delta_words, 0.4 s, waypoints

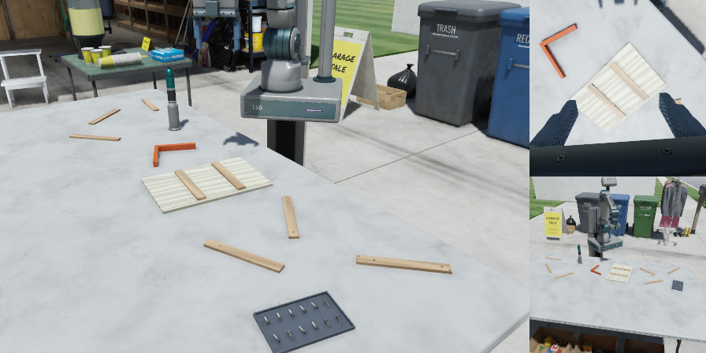R -127 201 1205, 0 100 0, 99 0 -16, 94. Base. Camera 556, 0 44 90, 100 0 0

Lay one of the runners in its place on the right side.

R right 39 down 63 near 62 ccw 2 close 11 B500500500
